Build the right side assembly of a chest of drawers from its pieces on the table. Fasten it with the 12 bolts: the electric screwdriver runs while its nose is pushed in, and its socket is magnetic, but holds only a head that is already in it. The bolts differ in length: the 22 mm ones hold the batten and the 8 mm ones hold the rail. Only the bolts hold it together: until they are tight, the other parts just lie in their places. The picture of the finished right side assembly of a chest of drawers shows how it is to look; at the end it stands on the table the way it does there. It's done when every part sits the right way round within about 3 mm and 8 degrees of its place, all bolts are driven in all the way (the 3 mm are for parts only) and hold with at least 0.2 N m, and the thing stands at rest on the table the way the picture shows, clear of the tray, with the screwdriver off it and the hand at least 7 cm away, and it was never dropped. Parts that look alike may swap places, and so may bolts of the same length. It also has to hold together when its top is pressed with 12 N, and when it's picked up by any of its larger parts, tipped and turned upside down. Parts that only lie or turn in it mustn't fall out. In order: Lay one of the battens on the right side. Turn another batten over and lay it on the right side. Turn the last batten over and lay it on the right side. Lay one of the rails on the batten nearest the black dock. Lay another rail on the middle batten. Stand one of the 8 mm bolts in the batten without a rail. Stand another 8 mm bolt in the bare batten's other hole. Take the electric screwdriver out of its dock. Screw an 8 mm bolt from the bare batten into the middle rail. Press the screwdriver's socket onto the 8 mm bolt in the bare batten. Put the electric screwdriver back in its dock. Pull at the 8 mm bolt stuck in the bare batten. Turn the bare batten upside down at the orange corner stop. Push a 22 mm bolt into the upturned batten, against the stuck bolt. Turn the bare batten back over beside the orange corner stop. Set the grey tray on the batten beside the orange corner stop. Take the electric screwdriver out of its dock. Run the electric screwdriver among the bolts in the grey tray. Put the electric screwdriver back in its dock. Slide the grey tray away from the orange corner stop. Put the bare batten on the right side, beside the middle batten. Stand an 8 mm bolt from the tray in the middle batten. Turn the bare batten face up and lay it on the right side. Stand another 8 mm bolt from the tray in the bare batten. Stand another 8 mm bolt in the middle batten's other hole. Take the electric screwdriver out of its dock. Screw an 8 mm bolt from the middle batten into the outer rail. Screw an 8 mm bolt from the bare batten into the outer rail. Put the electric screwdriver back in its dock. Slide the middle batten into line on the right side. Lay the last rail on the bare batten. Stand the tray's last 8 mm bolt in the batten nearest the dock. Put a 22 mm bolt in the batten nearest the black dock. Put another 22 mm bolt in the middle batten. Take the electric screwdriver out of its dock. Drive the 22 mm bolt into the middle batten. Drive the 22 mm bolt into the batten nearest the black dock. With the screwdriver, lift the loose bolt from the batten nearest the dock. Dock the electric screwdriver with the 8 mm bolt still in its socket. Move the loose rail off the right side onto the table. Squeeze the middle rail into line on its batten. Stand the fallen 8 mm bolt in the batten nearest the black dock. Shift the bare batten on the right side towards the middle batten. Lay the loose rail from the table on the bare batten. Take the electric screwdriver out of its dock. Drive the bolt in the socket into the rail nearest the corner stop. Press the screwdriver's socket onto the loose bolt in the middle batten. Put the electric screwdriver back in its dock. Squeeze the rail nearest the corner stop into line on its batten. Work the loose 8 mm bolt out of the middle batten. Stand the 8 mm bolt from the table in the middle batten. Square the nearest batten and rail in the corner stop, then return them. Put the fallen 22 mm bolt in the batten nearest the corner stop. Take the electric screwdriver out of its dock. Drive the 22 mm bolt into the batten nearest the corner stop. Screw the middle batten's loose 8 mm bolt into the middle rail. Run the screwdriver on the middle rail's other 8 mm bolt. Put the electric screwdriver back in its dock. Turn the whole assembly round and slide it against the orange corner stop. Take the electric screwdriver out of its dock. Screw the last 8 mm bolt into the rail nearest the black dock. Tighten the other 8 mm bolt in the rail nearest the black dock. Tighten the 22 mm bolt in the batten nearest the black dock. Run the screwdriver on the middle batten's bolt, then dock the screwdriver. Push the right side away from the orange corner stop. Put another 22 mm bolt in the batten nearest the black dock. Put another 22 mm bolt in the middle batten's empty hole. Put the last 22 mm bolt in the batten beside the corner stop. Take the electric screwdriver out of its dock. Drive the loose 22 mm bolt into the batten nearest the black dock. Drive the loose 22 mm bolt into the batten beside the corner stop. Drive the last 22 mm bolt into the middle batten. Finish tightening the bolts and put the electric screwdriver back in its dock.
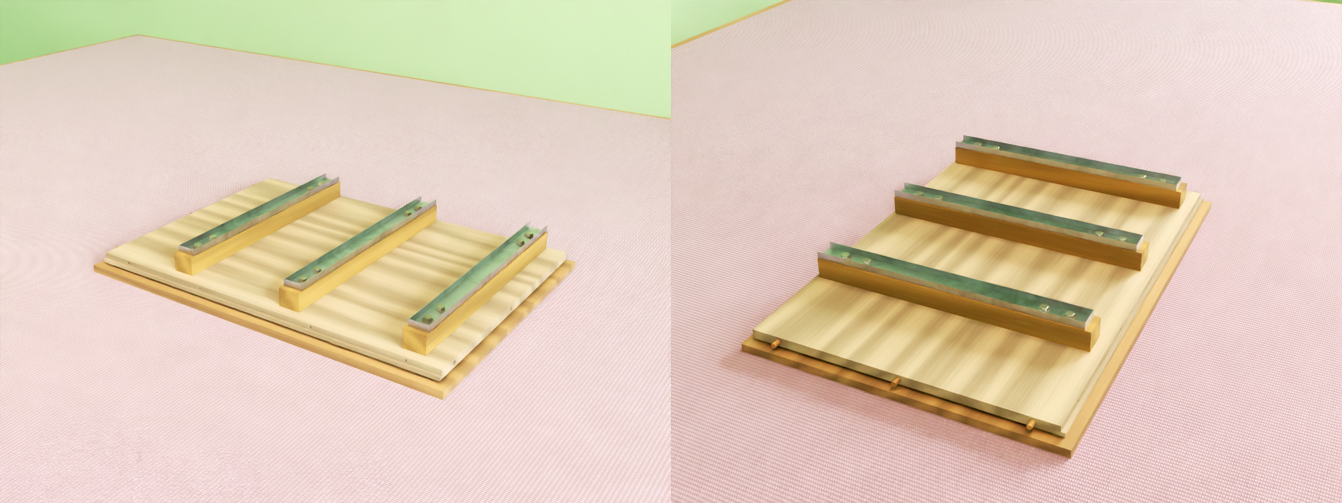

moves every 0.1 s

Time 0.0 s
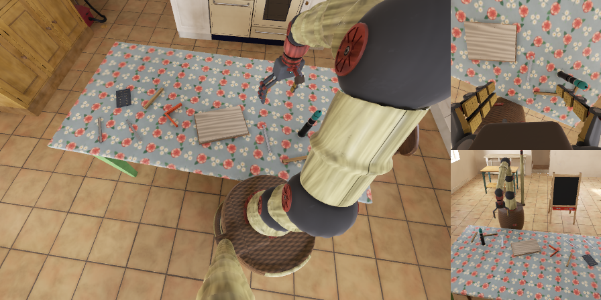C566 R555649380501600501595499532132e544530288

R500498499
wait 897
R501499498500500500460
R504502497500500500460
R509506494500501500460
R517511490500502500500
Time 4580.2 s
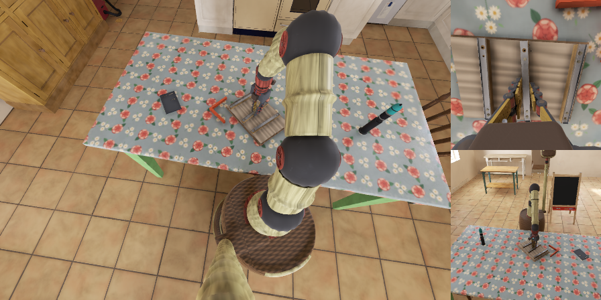C566 R543706402500600501434500575016e542558332

hold
hold
hold
hold
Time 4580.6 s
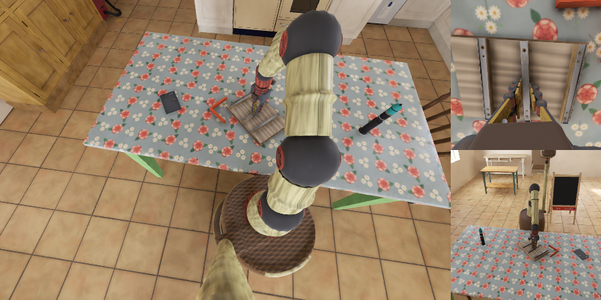C566 R543706402500600501434500575016e542558332

hold
hold
hold
hold
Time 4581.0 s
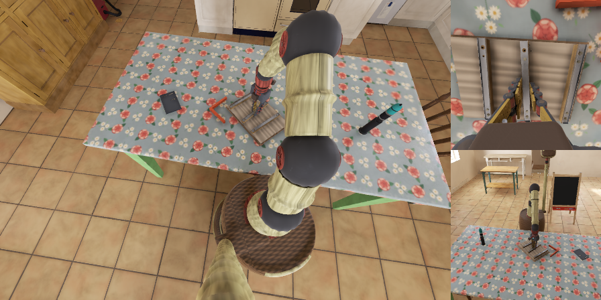C566 R543706402500600501434500575016e542558332

hold
hold
hold
hold
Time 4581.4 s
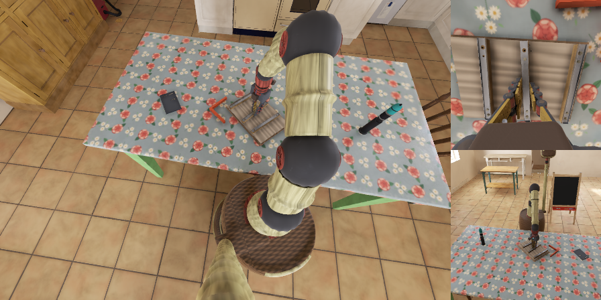C566 R543706402500600501434500575016e542558332

hold
hold
R499498499
R499498499500500501500
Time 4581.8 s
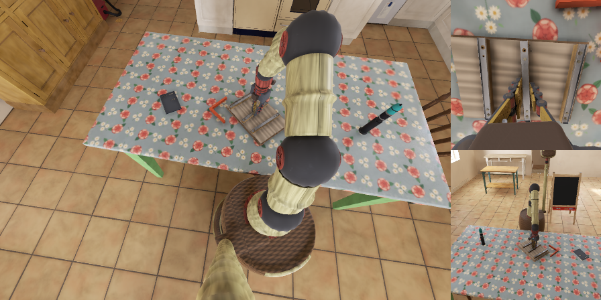C566 R543706402500600501434500575016e542558332

R499498500
R499498500500501501500
hold
R499498500500502500500
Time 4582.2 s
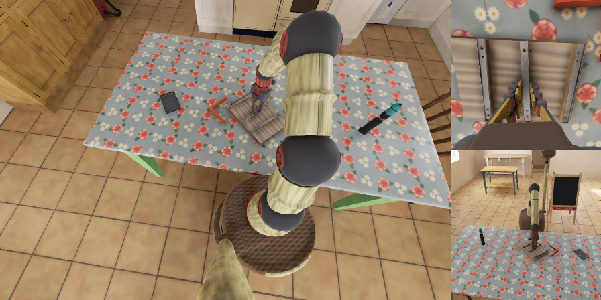C566 R542706403499600500435499576016e542559333

R498498500
R497498501500503501500
hold
R498498501501502500500
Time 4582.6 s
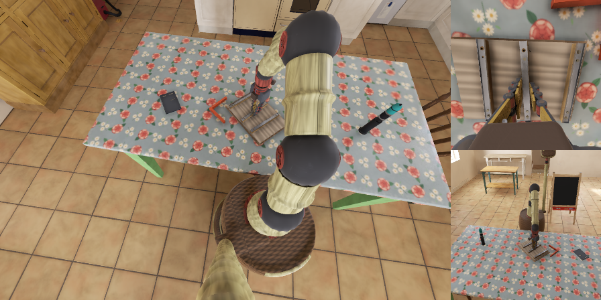C566 R542706403499600500436500577016e542559333

hold
hold
hold
hold
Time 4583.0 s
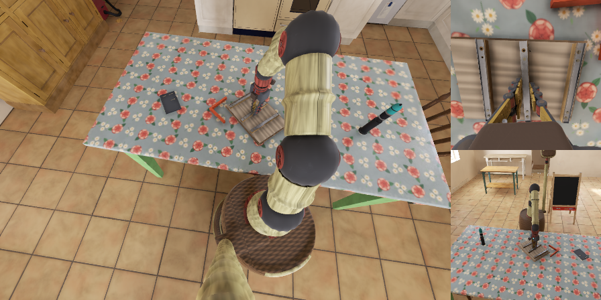C566 R542706403500600500436500577016e542559333

hold
hold
hold
hold
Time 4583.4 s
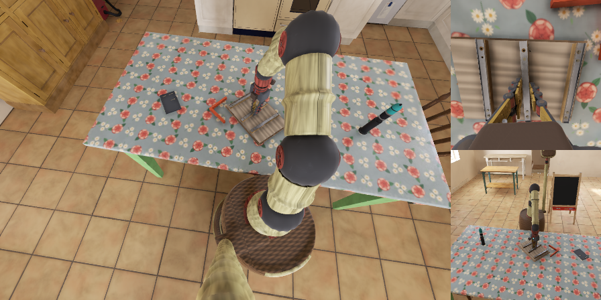C566 R542706403500600500436500577016e542559333

hold
hold
hold
hold
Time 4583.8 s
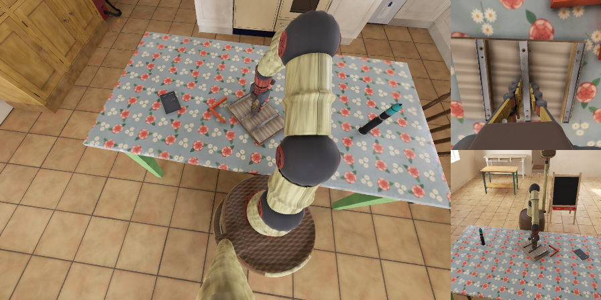C566 R542706403500600500436500577016e542559333

hold
hold
hold
hold
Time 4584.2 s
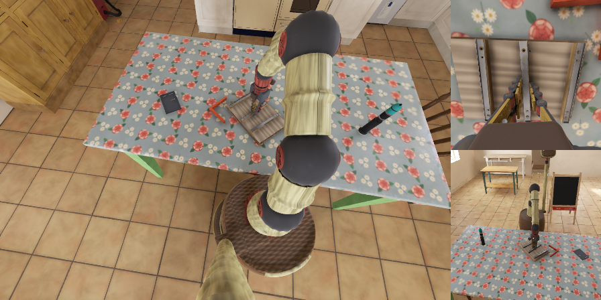C566 R542706403500600500436500577016e542559333

hold
hold
hold
hold
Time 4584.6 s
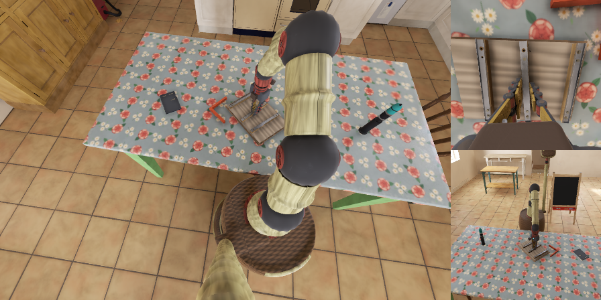C566 R542706403500600500436500577016e542559333

hold
hold
hold
hold
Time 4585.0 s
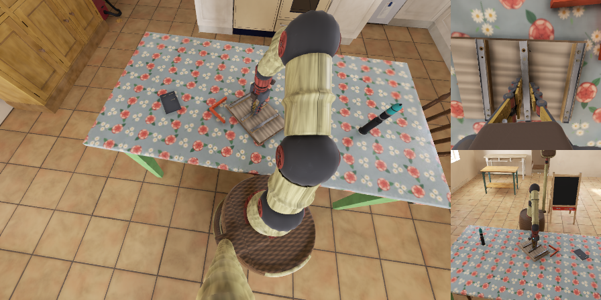C566 R542706403500600500436500577016e542559333

hold
hold
hold
hold
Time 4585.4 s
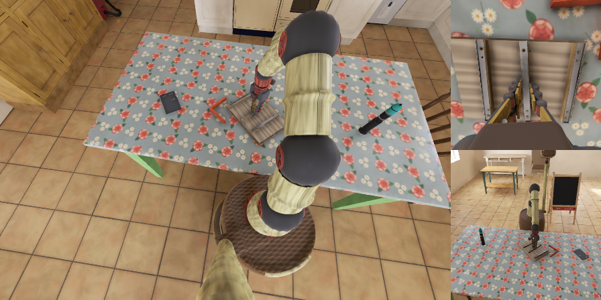C566 R542706403500600500436500577016e542559333

hold
hold
hold
hold
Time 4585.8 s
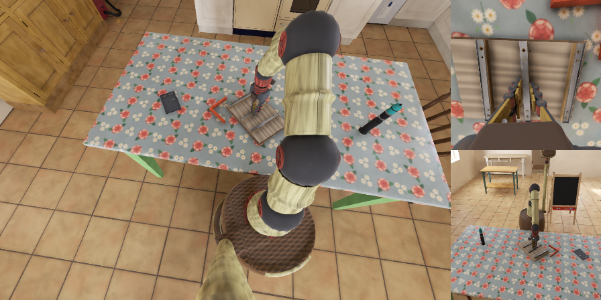C566 R542706403500600500436500577016e542559333

hold
hold
hold
hold
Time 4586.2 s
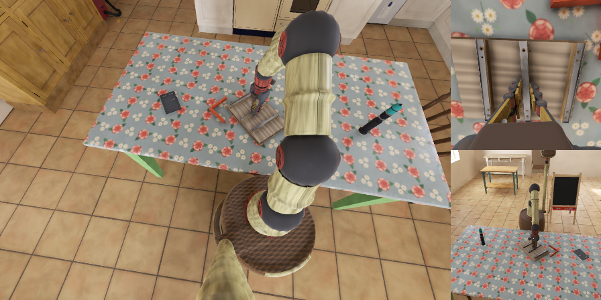C566 R542706403500600500436500577016e542559333

hold
hold
hold
hold
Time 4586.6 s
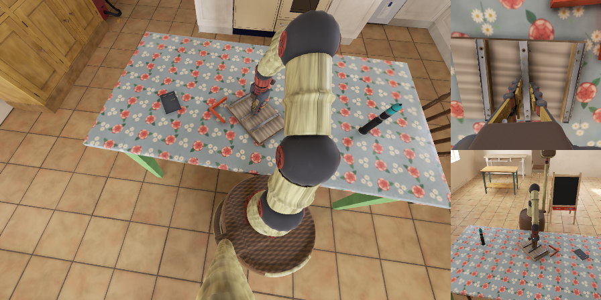C566 R542706403500600500436500577016e542559333

hold
hold
hold
hold
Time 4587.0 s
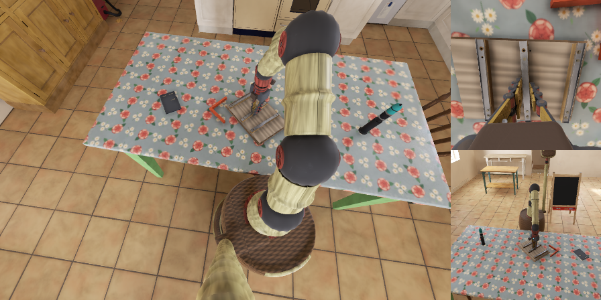C566 R542706403500600500436500577016e542559333

hold
hold
hold
hold
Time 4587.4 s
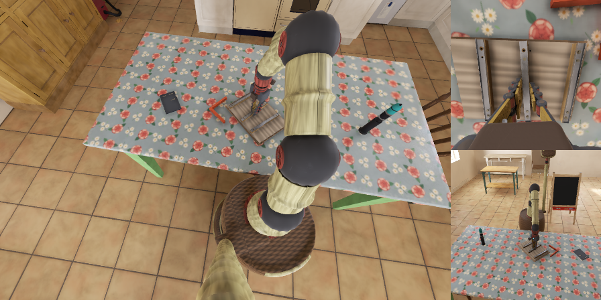C566 R542706403500600500436500577016e542559333

hold
hold
hold
hold
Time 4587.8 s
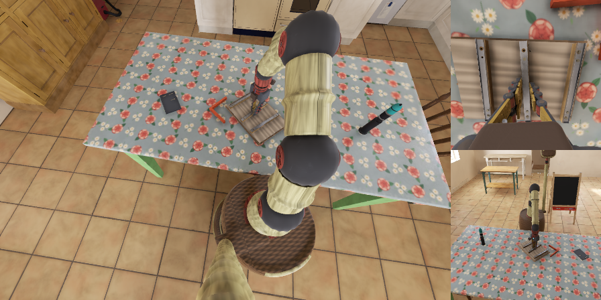C566 R542706403500600500436500577016e542559333

hold
hold
hold
hold
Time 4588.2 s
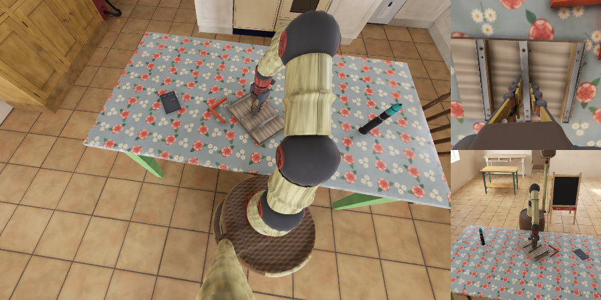C566 R542706403500600500436500577016e542559333

hold
hold
hold
hold
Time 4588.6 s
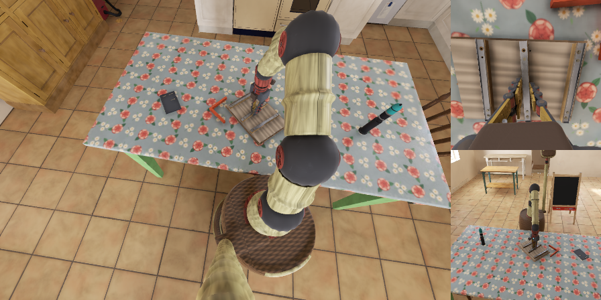C566 R542706403500600500436500577016e542559333

hold
hold
hold
hold
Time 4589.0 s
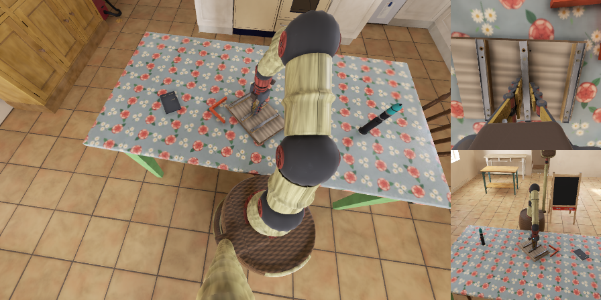C566 R542706403500600500436500577016e542559333

hold
hold
hold
hold
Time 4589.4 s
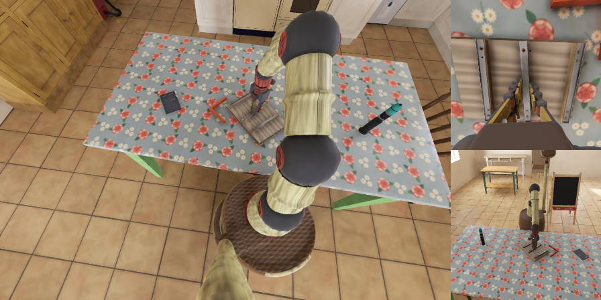C566 R542706403500600500436500577016e542559333

hold
hold
hold
hold
